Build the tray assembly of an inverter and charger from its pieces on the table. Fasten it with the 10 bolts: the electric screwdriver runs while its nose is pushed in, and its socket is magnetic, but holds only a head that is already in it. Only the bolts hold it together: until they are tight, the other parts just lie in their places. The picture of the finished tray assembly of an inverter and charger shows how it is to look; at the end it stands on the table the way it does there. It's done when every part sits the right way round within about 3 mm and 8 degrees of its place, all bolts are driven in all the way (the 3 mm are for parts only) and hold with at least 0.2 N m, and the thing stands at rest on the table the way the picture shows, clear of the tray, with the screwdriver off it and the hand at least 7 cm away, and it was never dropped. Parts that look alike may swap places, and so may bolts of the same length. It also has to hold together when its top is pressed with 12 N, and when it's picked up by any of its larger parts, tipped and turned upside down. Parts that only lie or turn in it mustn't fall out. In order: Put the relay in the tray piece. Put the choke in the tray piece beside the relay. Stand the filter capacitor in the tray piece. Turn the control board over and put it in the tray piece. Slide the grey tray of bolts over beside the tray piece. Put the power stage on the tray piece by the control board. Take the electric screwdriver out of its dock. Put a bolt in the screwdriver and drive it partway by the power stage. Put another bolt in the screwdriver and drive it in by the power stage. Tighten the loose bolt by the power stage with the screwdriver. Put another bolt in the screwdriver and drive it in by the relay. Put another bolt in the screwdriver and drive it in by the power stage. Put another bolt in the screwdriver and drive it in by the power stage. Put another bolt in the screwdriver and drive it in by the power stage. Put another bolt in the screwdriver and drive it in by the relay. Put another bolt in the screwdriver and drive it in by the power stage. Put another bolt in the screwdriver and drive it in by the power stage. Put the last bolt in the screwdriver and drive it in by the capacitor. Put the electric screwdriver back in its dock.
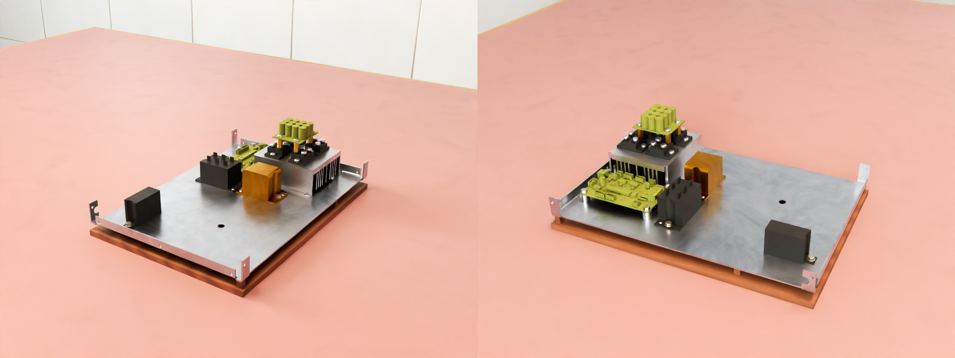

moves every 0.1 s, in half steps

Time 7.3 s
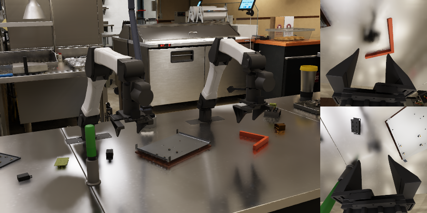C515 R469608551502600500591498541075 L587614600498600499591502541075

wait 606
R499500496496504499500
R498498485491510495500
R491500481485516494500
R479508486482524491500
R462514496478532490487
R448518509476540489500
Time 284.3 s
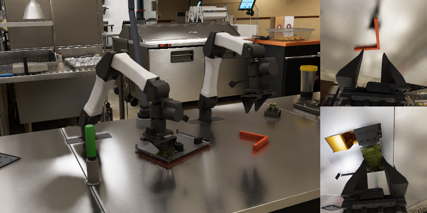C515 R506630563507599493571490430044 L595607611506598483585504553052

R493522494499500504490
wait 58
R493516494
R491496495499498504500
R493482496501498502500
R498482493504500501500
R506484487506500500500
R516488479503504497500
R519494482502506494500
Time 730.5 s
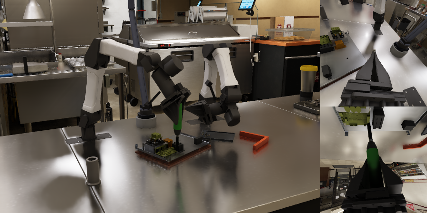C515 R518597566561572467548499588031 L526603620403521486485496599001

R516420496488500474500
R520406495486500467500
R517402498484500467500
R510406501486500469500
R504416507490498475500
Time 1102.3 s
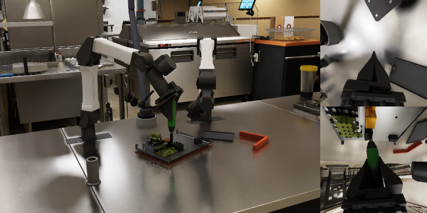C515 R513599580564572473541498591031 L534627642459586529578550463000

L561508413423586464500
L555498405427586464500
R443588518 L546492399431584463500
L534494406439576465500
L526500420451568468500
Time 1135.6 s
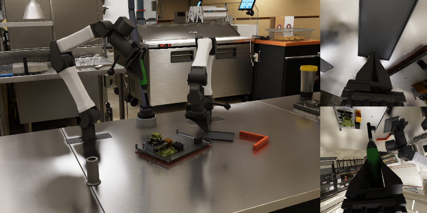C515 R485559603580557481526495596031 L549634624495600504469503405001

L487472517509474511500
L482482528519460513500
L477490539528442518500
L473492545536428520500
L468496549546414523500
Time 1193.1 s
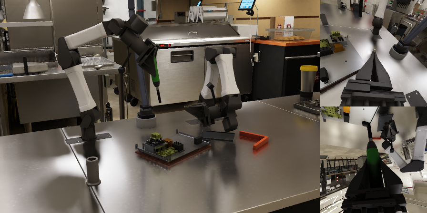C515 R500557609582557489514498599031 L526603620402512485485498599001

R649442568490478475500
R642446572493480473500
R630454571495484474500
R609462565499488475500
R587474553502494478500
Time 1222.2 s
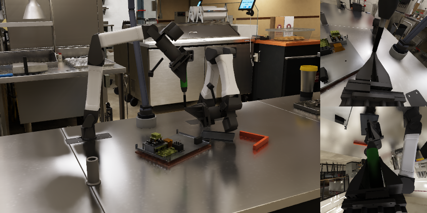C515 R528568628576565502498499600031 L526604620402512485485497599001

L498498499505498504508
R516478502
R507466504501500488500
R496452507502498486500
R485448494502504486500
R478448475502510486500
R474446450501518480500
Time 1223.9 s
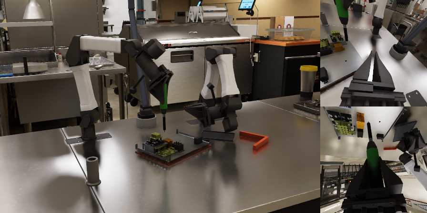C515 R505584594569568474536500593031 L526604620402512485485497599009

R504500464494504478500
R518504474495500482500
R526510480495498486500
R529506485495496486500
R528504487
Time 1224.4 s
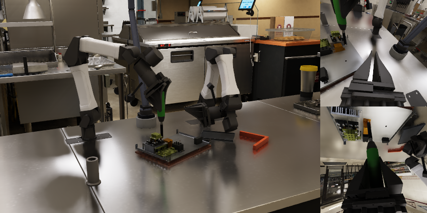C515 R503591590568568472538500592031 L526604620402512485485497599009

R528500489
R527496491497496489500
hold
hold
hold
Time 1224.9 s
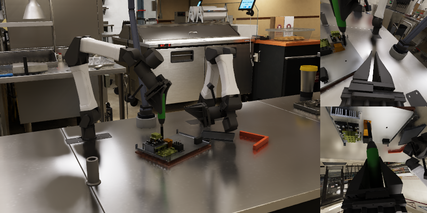C515 R504593590568568472538500593031 L526604620402512485485497599009

hold
hold
hold
hold
hold
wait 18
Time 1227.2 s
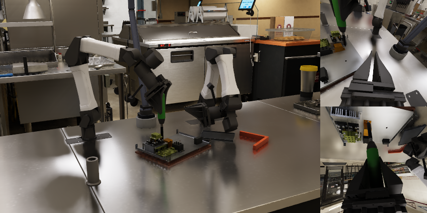C515 R504593590568568472538500593031 L526604620402512485485497599009

hold
hold
hold
hold
hold
hold
R525482492
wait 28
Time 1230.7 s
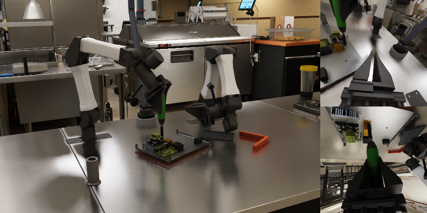C515 R503593590567569473538500593031 L526604620402512485485497599009

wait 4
R527482491
R530482489
R530484488
R533486486
R533484484
hold
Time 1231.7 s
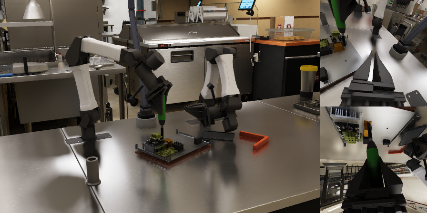C515 R504594589567569473538500592031 L526604620402512485485497599009

R531480486
hold
hold
R527478491
hold
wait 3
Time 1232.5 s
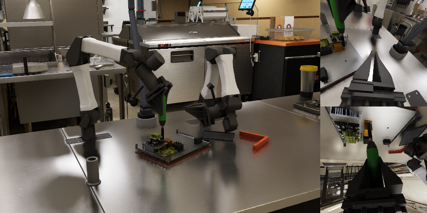C515 R504594588567569473538500592031 L526604620402512485485497599009

hold
hold
hold
hold
hold
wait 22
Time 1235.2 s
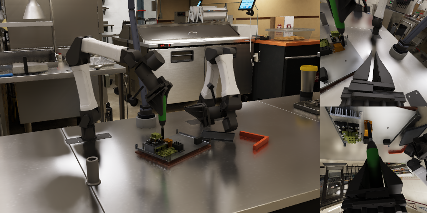C515 R504594588567569473538500592031 L526604620402512485485497599009

hold
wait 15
R529480491
R530480489
R530484488
R530486488
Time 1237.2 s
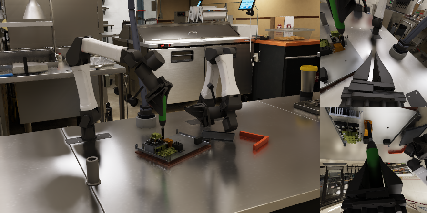C515 R504595588567569473538500593031 L526604620402512485485497599009

R528488487
R528488489
hold
R527490491
R529490491
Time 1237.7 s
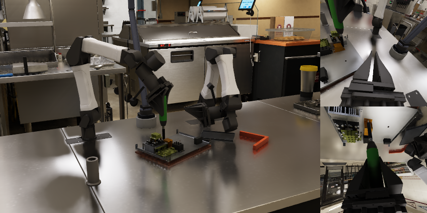C515 R505595588568568472538500592031 L526604620402512485485497599009

R531490492
hold
R531486494
R531484494
hold
R531484494
hold
R522484496497498489500
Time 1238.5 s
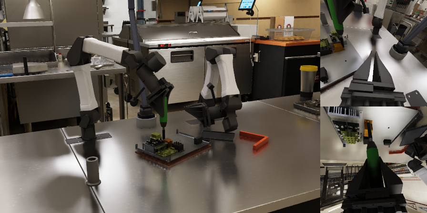C515 R505596588567569473538500593031 L526604620402512485485497599009

R511484497496500491500
R509486498
hold
R509486496
R510484494496500491500
hold
R511482497
R511482497
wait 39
R516478494497500489500
R527472491495500486500
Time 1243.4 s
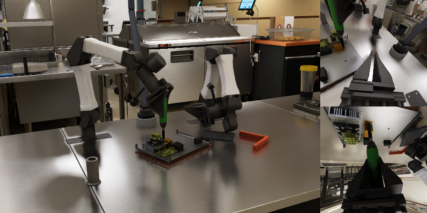C515 R505596588567569473538500593031 L526604620402512485485497599009

R532468490
R534468491
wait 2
R534466491
hold
R534468491495500486500
R532470488
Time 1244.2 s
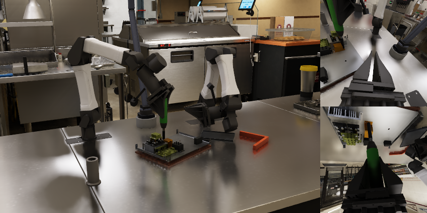C515 R506597588566570473538500593031 L526604620402512485485497599009

R532472490497500489500
R530476489
hold
R529478491
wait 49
R527476491
R520472495495500486500
R509470498
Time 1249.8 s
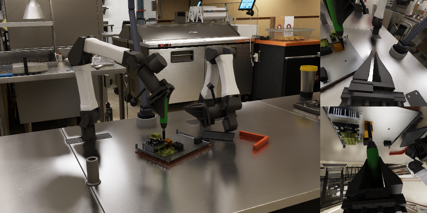C515 R506597588566570473538500593031 L526604620402512485485497599009

R498486501498500493500
R484508504501500502500
R473536509505500514500
R463564515509498527500
R452582518511498534500
R441594519514498541500
R439596519513500543500
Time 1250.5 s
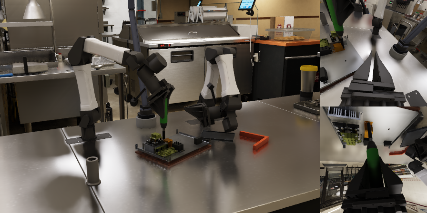C515 R506598588566571474538498593031 L526604620402512485485497599009

hold
hold
hold
hold
R439588517
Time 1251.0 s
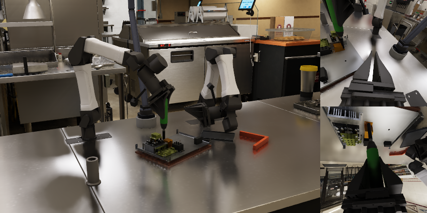C515 R506598588566571475538498593031 L526604620402512485485497599009

hold
R441588517
hold
hold
R442586515
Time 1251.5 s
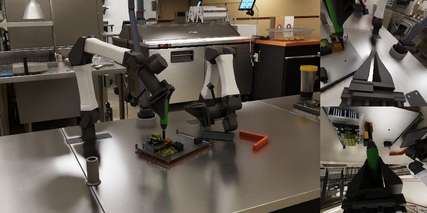C515 R506599588565571475538498593031 L526604620402512485485497599009

hold
hold
R444584516
R444582516
hold
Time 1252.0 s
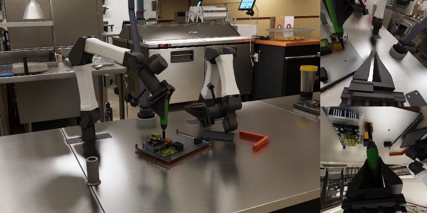C515 R506599588565572475538498593031 L526604620402512485485497599009

hold
R444580516
R444578516
hold
hold
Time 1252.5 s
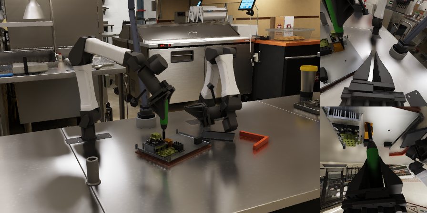C515 R506599588565572475538498593031 L526604620402512485485497599009

R446576516510500538500
hold
hold
R446576514
hold
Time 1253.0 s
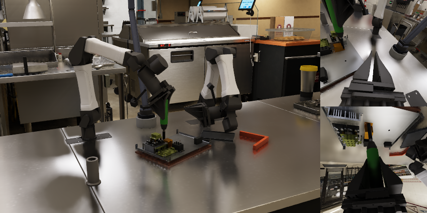C515 R506599588565572475538499593031 L526604620402512485485497599009

hold
R448574515
hold
R449574513
R449574513
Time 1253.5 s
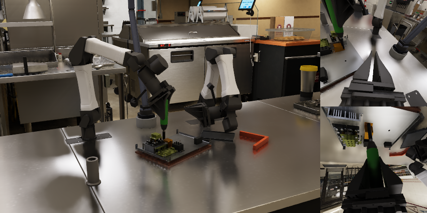C515 R506599588565572475538499593031 L526604620402512485485497599009

R448574515
hold
hold
hold
hold
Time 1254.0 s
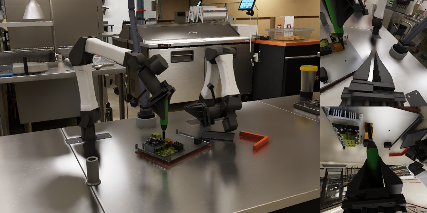C515 R506599588565572475537499593031 L526604620402512485485497599009

hold
hold
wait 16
R460550510508500525500 L501502502502502501500
R478516506502500507500 L505506505499504498500
R494482500498500493500 L506510508493508494500
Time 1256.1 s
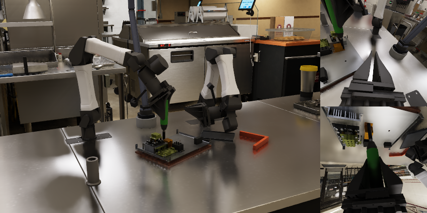C515 R506599588565571474537499593031 L526604620402512485485498599009

R507450496495500480500 L508514510486514492500
R516434496493500473500 L501504511471520486500
R519422497492500467500 L493488511452530479500
R515418500493498465500 L484470512435538474500
R507420504492498467500 L477456515419544470500
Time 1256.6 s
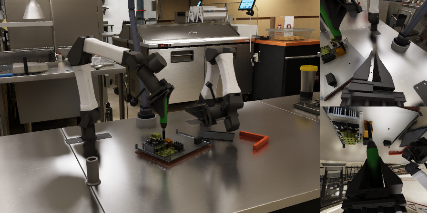C515 R505595588567569473537500593031 L525604621402518493497519598009

R500432508497500474500 L471444517409548469500
R495448511500500485500 L469440521407548468500
R490450520505498491500 L471442523406550470500
R482438528506496493500 L474446526405550470500
R471410540506492491500 L479454523405552470500
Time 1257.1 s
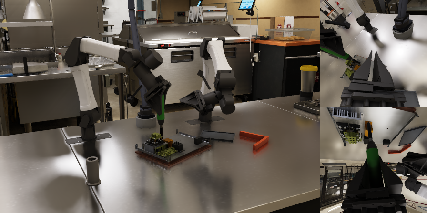C515 R503593590567569474537499593031 L519593622406534504527566570009

R464374548505490483500 L485464519405554470500
R454346556503486474500 L492482508406556470500
R440336562500484471500 L499500496413558470500
R427342561498484470500 L504512485417560471500
R422354560497482472500 L508514477417560471500
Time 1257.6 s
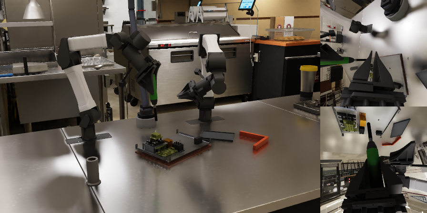C515 R495571598575562478531497595031 L517589621414551509551584516009

R428376551496484476500 L512512470417562471500
R440400540498486479500 L514512462417562471500
R457424530496488482500 L514510456417564469500
R471444523 L513504452415566469500
R483456516 L515498452413568468500
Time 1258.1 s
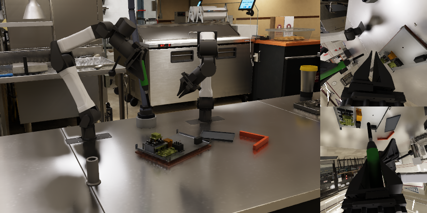C515 R486560603580557480527495596031 L516587613425566506557569455009

R491458512497492487500 L520492458412570466500
L530500473419574463500
L538512490424578459500
L546522504432584454500
L553524512436588454500
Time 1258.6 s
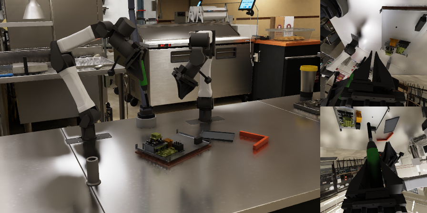C515 R485560603580558481526495596031 L519589609440580501538530412009

L558524516440590453500
L562528517445592452500
L556530507447594450500
L547528494445596452500
L539536492449598453500
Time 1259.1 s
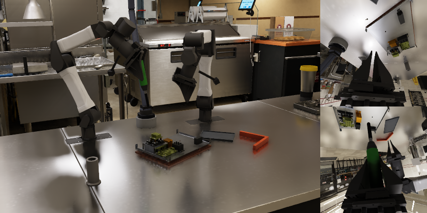C515 R485560603580558481526495596031 L526594611461592501492498400009

L535546499452600454500
L533566515458600455500
L532584536466600458500
L530592550476592460500
L531588554482582466500
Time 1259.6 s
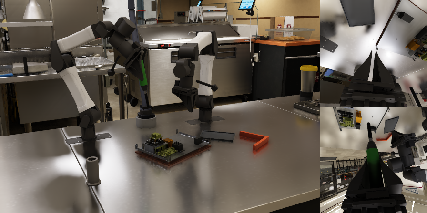C515 R485560603580558481526495596031 L531610621485599504441494420009

L526570542486566474500
L520548526486550482500
L512526508487534488500
L505510495
L503502488488514497500
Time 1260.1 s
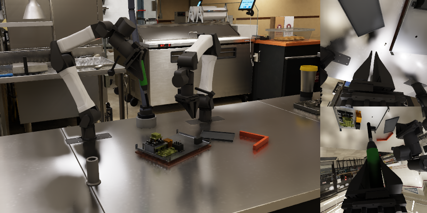C515 R485560603580558481526495596031 L535618628495600505423500436009

L501500488
hold
hold
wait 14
L498506491494500498500
L492516485494494498500
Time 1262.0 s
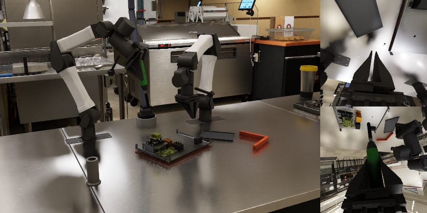C515 R485560603580557481526495596031 L534618627495600504422499437009

L477526479494492498500
L462538473494490498500
L450554472496494499500
L445564473497498497500
L454568479497500497500
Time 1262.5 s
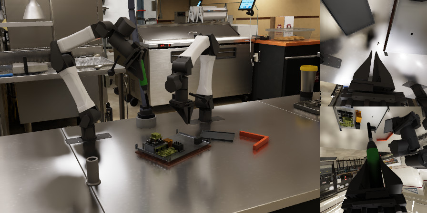C515 R485560603580557481526495596031 L527625624495600504422499437009

L468568487499500496500
L488562491
L503550490499500496500
L508538492
L509528490
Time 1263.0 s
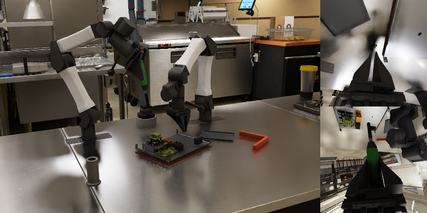C515 R485560603580557481526495596031 L525633624496600505422501437009

L506520491
hold
hold
hold
hold
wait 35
